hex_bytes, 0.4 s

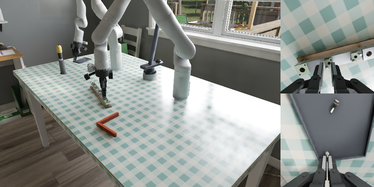R -581 546 1824, -24 95 -23, 69 0 -73, 2. L -207 514 1066, -2 100 2, -22 -3 98, 15. Camera 1339, 0 44 90, 100 1 0

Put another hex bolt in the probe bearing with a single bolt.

6AC86853F76D7A5988FFF87E8B15A278D8E85E2D2B
